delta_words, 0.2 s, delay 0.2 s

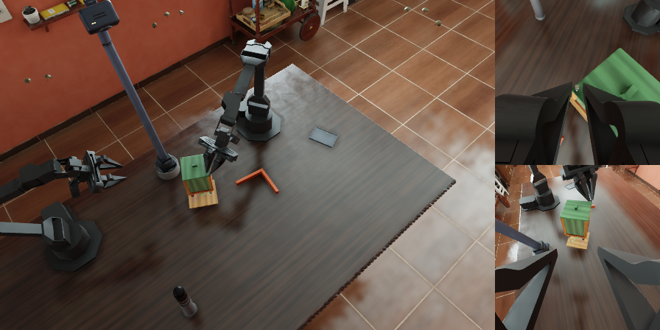R -452 993 671, 71 63 33, 42 -1 -91, 50. L -171 1095 743, -37 78 -50, -83 -4 56, 13. Camera 1317, -3 82 57, 100 3 0

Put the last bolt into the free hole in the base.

R right 0 tipaway 0 open 1 L right 4 up 6 away 3 tipaway 0
